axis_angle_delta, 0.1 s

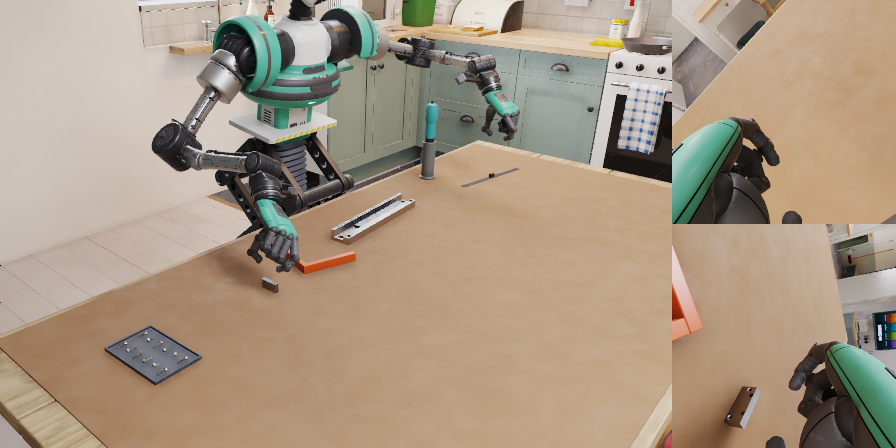R 482 -545 51, 0 -56 -83, 100 1 0, 29, tips 16 16 107, 16 77 108, 6 43 74, -10 40 66, -21 39 59. L 518 333 142, 0 0 -100, -97 25 0, 29, tips 16 -17 107, 16 -77 108, 7 -44 74, -10 -40 66, -21 -39 60. Base. Camera 1334 -1307 658, -60 69 -41, 75 66 1

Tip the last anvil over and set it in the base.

right position: 0.1 0.2 -0.3; rotation: 1.00 0.02 0.00 9.2; gripper: 3.0; thumb: 0.0 0.0 0.0; index: 0.0 0.0 0.0; middle: 0.0 0.0 0.0; ring: 0.0 0.0 0.0; little: 0.0 0.0 0.0
left position: 0.0 0.0 0.0; gripper: 2.9; thumb: 0.0 0.0 0.0; index: 0.0 0.1 0.0; middle: 0.0 0.0 0.0; ring: 0.0 0.0 0.0; little: 0.0 0.0 0.0
base: 0.0 0.0 0.0
